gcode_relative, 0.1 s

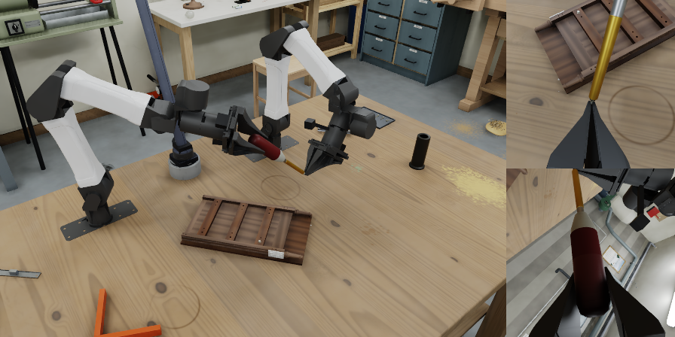R 322 63 234, 68 71 -20, -52 65 56, 35. L 340 204 104, 16 -63 -76, -98 -3 -18, 2. Camera 1027 -464 782, -67 47 -58, 59 81 -2

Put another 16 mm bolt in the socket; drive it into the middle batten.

T1 G91 G1 X0.2 Y0.0 Z0.4 A0.0 B0.0 C0.0 S30.2
T2 G91 G1 X0.2 Y-0.1 Z0.4 A0.3 B2.0 C-1.7 S0.7
